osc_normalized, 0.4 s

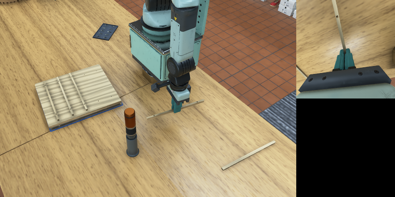R 135 270 72, 0 0 -100, -21 -98 0, 6. Camera 645 818 912, -39 -57 -73, -82 57 -1

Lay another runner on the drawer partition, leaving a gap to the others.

[0.362, -0.404, 0.147, -0.003, 0.005, -0.578, 0.88]
